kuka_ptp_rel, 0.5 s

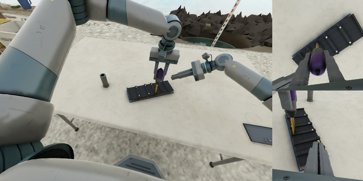R joints 68 40 -70 82 -60 62 -64, 677 -95 863, -2 82 -57, 100 2 0, 2. L joints 111 13 -110 96 108 -74 78, 585 -1 925, 2 1 -100, -1 100 1, 33. Torso joints 613. Base. Head 14 50. Camera 130 17 1333, 62 16 -77, 24 -97 0

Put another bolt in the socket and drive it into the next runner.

R: PTP_REL {A1 0.03, A2 0.02, A3 -0.02, A4 0.11, A5 -0.05, A6 -0.05, A7 0.09}
R: GRIP(0.0)
L: PTP_REL {A1 -1.07, A2 7.01, A3 1.85, A4 5.05, A5 -1.28, A6 4.95, A7 -0.87}
L: GRIP(0.1)
